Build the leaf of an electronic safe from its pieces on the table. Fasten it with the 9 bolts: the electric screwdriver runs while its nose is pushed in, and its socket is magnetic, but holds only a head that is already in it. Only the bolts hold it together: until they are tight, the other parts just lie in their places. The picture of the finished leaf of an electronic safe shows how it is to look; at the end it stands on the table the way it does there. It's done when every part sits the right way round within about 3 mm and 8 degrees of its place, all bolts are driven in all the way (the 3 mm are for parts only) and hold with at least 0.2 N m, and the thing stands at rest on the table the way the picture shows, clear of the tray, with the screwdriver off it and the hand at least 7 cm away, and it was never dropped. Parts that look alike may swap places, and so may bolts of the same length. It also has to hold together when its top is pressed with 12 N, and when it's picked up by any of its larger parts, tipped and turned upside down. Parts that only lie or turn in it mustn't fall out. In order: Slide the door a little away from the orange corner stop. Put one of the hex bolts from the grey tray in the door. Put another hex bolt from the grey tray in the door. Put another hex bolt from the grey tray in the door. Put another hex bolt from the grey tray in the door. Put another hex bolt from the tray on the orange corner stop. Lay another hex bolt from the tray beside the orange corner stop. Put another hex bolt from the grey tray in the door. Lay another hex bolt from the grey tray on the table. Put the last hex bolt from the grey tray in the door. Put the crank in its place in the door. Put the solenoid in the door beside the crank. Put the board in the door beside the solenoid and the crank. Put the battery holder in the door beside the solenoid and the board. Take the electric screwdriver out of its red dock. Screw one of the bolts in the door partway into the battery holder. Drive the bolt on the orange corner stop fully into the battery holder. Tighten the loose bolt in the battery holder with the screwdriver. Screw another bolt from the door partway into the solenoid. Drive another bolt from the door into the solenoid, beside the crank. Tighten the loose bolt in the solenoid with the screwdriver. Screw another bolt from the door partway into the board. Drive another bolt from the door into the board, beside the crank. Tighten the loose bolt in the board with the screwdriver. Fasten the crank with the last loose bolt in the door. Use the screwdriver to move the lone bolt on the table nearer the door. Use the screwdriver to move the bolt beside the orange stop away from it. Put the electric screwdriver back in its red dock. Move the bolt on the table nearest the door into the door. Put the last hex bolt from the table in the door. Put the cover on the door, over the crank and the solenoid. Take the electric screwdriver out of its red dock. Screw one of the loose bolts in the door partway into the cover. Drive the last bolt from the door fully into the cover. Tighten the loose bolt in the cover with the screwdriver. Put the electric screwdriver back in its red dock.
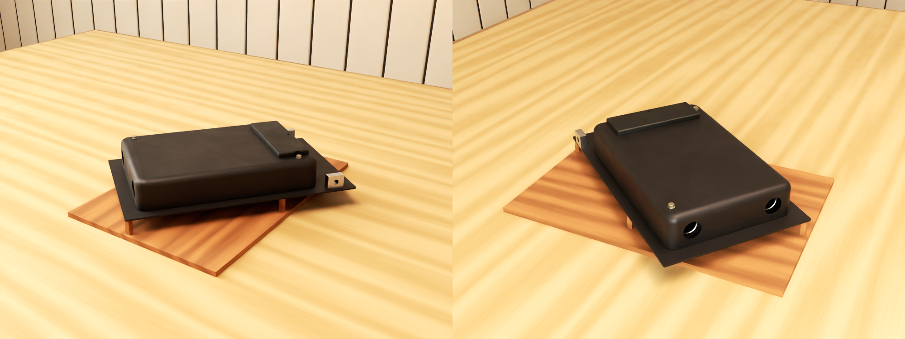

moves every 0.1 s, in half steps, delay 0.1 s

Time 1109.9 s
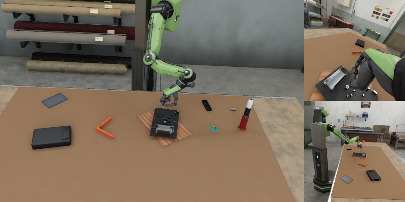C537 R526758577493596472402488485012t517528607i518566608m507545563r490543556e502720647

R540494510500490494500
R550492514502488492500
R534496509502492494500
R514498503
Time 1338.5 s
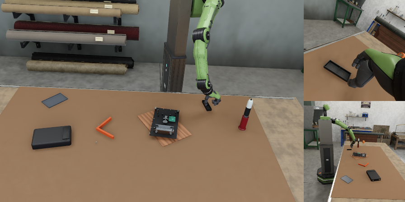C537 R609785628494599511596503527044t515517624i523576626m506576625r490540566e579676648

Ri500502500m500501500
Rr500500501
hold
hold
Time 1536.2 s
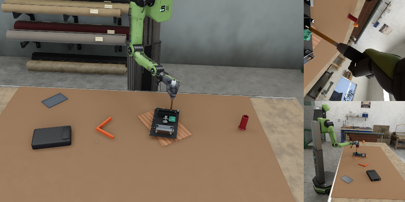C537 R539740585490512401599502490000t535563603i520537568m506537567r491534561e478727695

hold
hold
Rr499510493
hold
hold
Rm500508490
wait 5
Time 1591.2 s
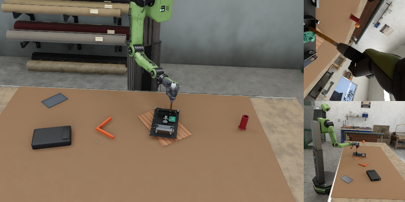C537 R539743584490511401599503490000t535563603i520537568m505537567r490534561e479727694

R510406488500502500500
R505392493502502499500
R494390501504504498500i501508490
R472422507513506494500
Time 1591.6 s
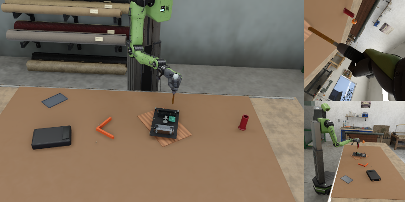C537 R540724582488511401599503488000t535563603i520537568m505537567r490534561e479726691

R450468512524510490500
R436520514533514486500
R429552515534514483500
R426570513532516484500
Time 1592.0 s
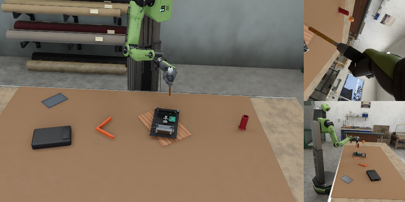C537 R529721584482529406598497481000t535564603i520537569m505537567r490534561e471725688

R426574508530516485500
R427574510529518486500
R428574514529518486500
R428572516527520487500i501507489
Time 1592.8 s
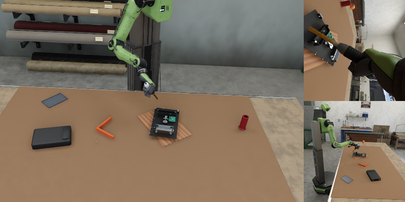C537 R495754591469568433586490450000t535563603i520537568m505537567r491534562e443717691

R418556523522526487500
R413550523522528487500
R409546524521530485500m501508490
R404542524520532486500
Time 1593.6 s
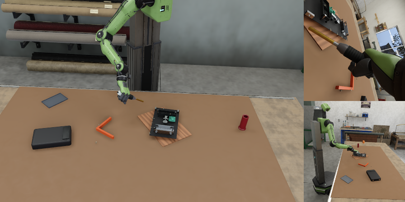C537 R459772599463586466557492418000t535563603i520537568m506537567r491534562e426705693

R396510521510538488500
R395506517507538487500
R394500516505538488500r499510493
R398492511503538487500m500508490
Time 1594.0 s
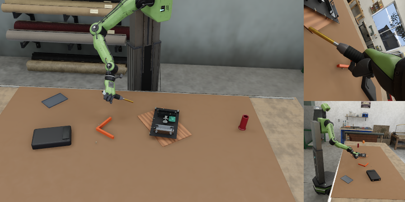C537 R437774603464591481533493406000t535563603i520537568m506537567r491534561e417694691

R403486507501538488500
R407480502496538488500
R408476499496538488500
R411468496492538488500
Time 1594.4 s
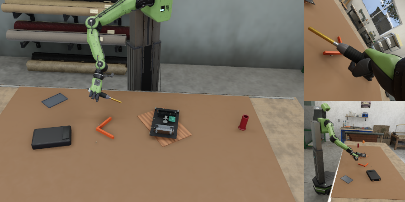C537 R415770604468594489502490401000t535563603i520537568m506537567r491534561e410680687

R413458492490538489500
R419452487487536488500m500508490
R424452482486536489500
R426454477483534488500
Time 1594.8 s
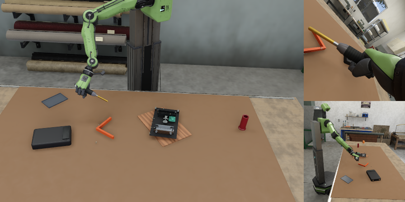C537 R399763601472595489479483404000t535564603i520537568m506537567r491534561e408669682

R427458470481532489500
R428480473482528496500
R438514484488522499500
R469554496497514499500
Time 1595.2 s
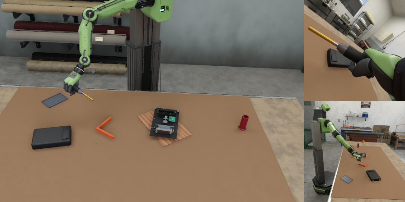C537 R382758596474595482457472414000t535564603i520537568m506537567r491534561e409671681

R506578499504506498500
R537582497507500496500
R549566495509496495500i502507489
R538540496
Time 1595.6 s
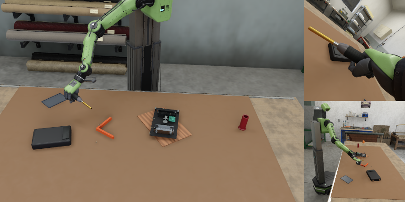C537 R385773596475596486455475414000t535564603i520537568m506537567r491534561e416688684

Rm499508490r498510493
R503500501
hold
Ri501507489
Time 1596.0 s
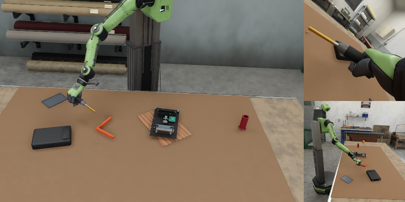C537 R388776596475596487456477413000t535563603i520537568m505537567r490534562e420693684

R504498503499500498500m500508490
R504504503r500510492
R501518502e500520500
R501536502m501508490e498538501
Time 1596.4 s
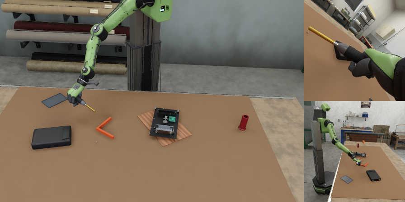C537 R389777596476596487455477413000t535563603i520537568m505537567r490534561e420693684

R501550502e496552502
R502556499e496558502
R503560501e496562502
R503554501e492558502
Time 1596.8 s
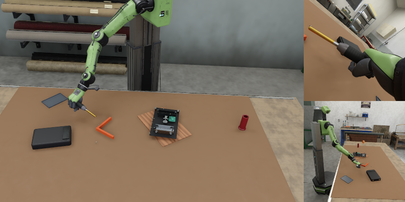C537 R389789596476596487455478413000t535563603i520537568m506537567r491534561e421706683

R501544502e487548505
R501530502r499510493e485536505
R501514502
hold
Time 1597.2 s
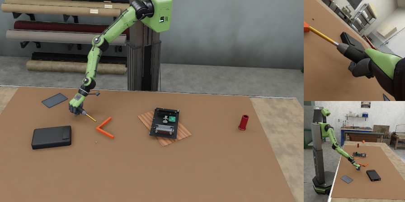C537 R389797596476596487455477413000t535563603i520537568m506537567r491534561e420713684

hold
hold
Rm500508490
hold
hold
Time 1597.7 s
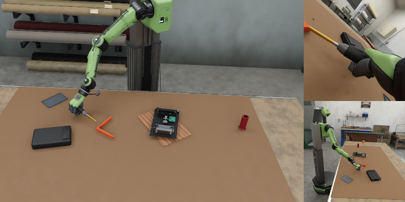C537 R389796596476596487455477413000t535563603i520537568m506537567r491534561e420713684

hold
hold
hold
hold
hold
hold
hold
hold
hold
hold
Ri501507490m499508490
hold
hold
hold
Rm500508490
hold
hold
hold
Rm501508490
hold
hold
hold
hold
hold
hold
hold
hold
hold
Rm500508490
hold
Ri501507489
hold
hold
hold
hold
hold
hold
hold
hold
hold
hold
hold
hold
hold
hold
Rm499508490
hold
hold
hold
Rm500508490
hold
hold
hold
Rm501508490
hold
hold
hold
hold
hold
hold
hold
hold
hold
hold
Rm500508490
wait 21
Rm499508490
hold
hold
hold
Rm500508490r500509492
hold
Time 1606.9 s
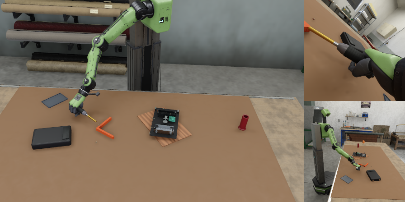C537 R389796596476596487455477413000t535564603i520537568m505537567r491534561e420713684

hold
Rm501508490
hold
Rr499510493
hold
hold
hold
hold
hold
hold
Rm500508490
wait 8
Rr498510493
R507502501
R514508502501502497500i502507490
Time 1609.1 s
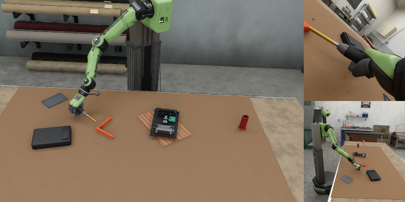C537 R389796596476596487455477413000t535563603i520537568m506537567r490534561e420713684

R518512500501504497500
R515510499501504497500
R512508501r500510493
R508506503502502499500m499508490
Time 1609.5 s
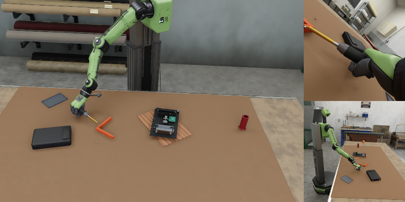C537 R391798595477597488453478414000t535563603i520537568m506537567r490534561e422715683

hold
R503500501i501507490
hold
hold
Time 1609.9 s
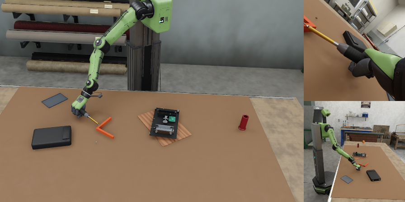C537 R392800596477597489453479414000t535563603i520537568m505537567r491534562e423716683

Rm500508490
hold
hold
Rm501508490r499509492
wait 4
Ri501507489
Rr499510493
hold
hold
hold
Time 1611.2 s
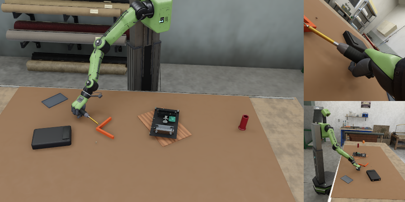C537 R392800596477597489453479414000t535563603i520537568m506537567r490534561e423716683

hold
hold
Rm500508490
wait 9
Rm499508489
hold
hold
hold
hold
Rm500508490
hold
Ri500507490
Rm501508490
hold
hold
hold
Ri501507489
hold
hold
Ri502507490
hold
hold
hold
hold
hold
Rm500509490
hold
hold
hold
hold
hold
Ri501507489
Rr500510493
hold
hold
hold
hold
hold
Rr499510493
hold
hold
Rm499508490
hold
hold
hold
hold
Rm500508490
Rr499509492
hold
Rm501508490
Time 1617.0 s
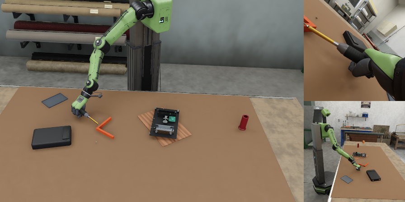C537 R392800596477597489453479414000t535563603i520537568m505537567r491534561e423716683

hold
hold
Rr499510493
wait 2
R503500496
R505500493
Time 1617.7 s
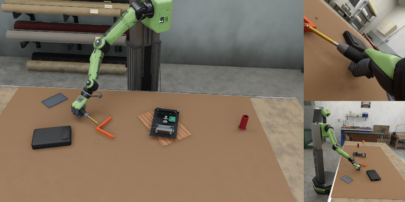C537 R392800595477597489453479414000t535563603i520537568m506537567r491534561e423716683

hold
R504498498
R503498501
Ri500507490m500508490
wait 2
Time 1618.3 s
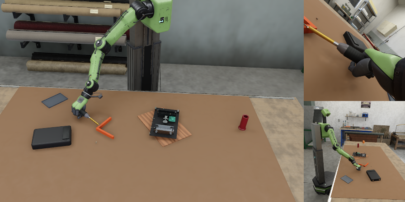C537 R393800594477597489453479414000t535564603i519537568m506537567r490534561e424717682

hold
hold
Ri501507489
hold
hold
Ri502507490
hold
hold
hold
hold
hold
hold
hold
hold
R503500501
hold
hold
Ri501507489
hold
Rm499508490
hold
hold
hold
Rm500508490
hold
hold
Rm501508490
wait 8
R502500499
hold
Rm500508490
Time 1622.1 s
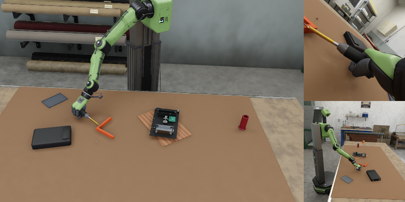C537 R393800594477597489453479414000t535563603i520537568m506537567r490534561e424717682

R504498498
hold
R504498498
hold
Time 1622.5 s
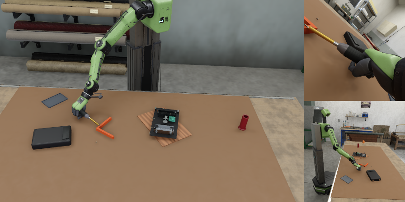C537 R393800594477597489453479414000t535563603i520537568m506537567r490534561e425717681

R504500500
hold
hold
hold
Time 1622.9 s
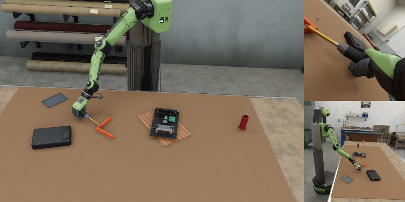C537 R394800593477597489453479414000t535563603i520537568m506537567r490534561e425718681

hold
R501498502
hold
hold
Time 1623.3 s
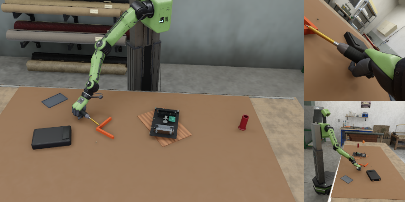C537 R394800593477597489453479414000t535563603i520537568m506537567r490534561e425718681

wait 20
Rm499508489
hold
hold
hold
Rm500508490
hold
hold
Ri501508490
Rm501508490r500510493
hold
hold
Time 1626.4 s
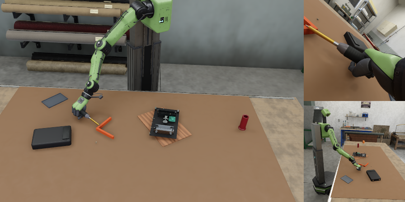C537 R394800593477597489453479415000t535564603i520538568m505537567r491534562e425718681

hold
R503500501
R504500500
hold
hold
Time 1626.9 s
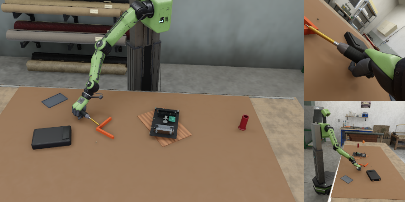C537 R394800593477597489453479415000t535564603i520538568m506537567r491534562e425718681

R503498501r499509492
R501498502
R499498503
R497498504i501507489m500508490
R496496504
hold
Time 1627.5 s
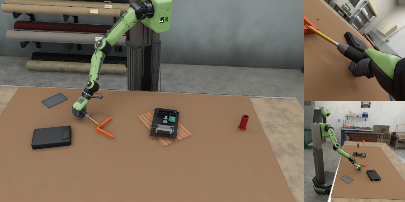C537 R394800594477597489453479414000t535564603i520537568m506537567r491534561e425717682

R497496504
R499494503500502500500r499510493
R499490503
R501490502
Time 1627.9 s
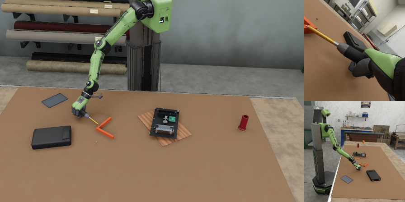C537 R393799594477597489452479415000t535564603i520537568m506537567r491534561e424717682

R501492502497500499500
hold
Rm499509490
R503500501500500500500
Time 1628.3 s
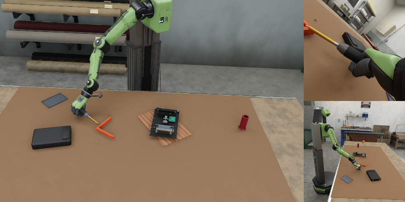C537 R393798594477596488452478415000t535564603i520537568m506537567r491534561e423716682

hold
hold
hold
Rm500508490
hold
Rm501508490
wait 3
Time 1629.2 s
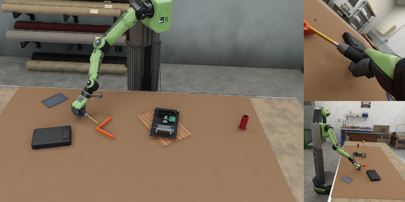C537 R393798594476596488452478415000t535564603i520537568m506537567r491534561e423716682

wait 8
E504500
E524503
E555508
E586512
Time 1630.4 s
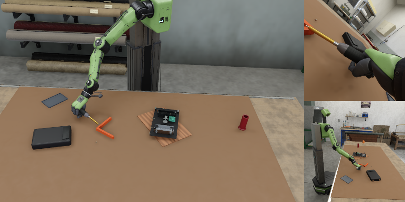C537 R393798594476596488452478415000t535564603i520537568m506537567r491534561e423716682

E604515
Rr498509492 E601514
E577511
hold
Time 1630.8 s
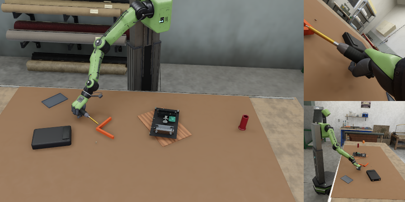C537 R393798594476596488452478415000t535564603i520537568m506537567r490534561e423716682

Rr499510493
hold
Rm500508490
Ri502507489r500510493
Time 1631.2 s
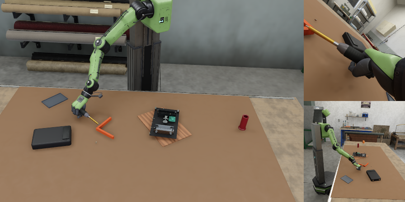C537 R393798594476596488452478415000t535564603i520537568m505537567r490534561e423716682

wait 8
Ri501507489
hold
hold
hold
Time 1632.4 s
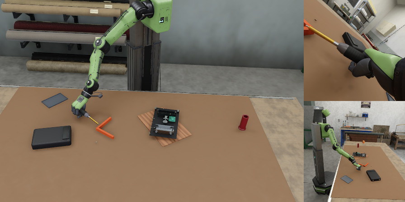C537 R393798594476596488452478415000t535564603i520537568m505537567r491534561e423716682

R500498502
R490482501498504502500
R476458502497506506500
R464434503495510512500
R460420502493512515500
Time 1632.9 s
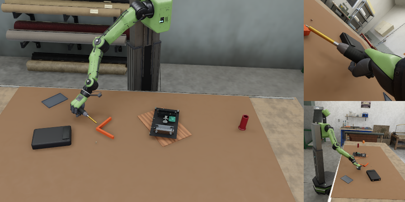C537 R390794594474596488451476416000t535564603i520537568m505537567r491534561e420713683

R468408497490512517500
R482406496490512519500
R506404497490508523500
R530408501490502525500i500507490r499509492
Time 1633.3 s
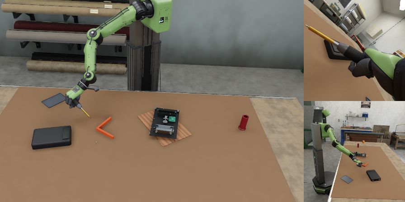C537 R383776594461591485447465423000t535564603i520537568m505537567r491534561e412698681

R563434512498492522500
R588468524508484519500
R592500530521480514500
R582518527527478510500
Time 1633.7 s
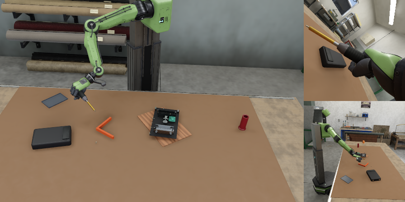C537 R394762595448583481458456421000t535564603i519537568m505537567r491534561e410681675

R574528521530476505500i501507489
R573532512530474503500
R574530508528472502500r499510493
R576528509524470502500
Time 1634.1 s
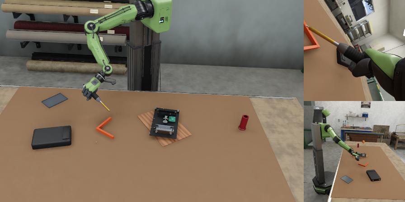C537 R411767600445583490477473406000t535564603i520537568m505537567r491534561e410690679

R578520505522468502500
R584516501518466504500i502507490
R589508494516464503500
R593502488512464503500
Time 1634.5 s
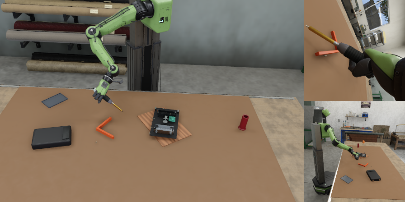C537 R425771601445583490497486401000t535564603i520537568m505537567r490534561e411697682

R594494486510462505500
R591490488507462507500
R590486486503462506500m499508490
R594482484501462506500
